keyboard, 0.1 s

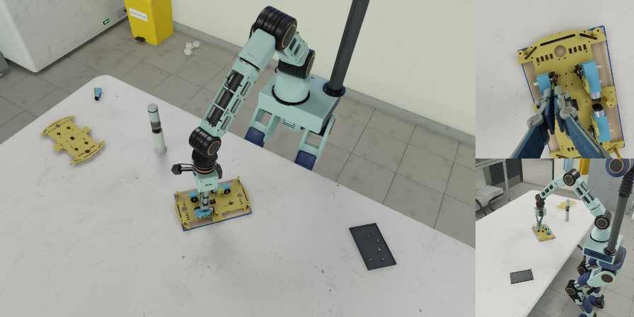R -77 1015 640, -4 100 -7, -30 5 95, 2. Base. Camera 1830, 3 77 63, 100 -3 0

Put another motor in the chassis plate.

> a1 s1 i1 l1 x2
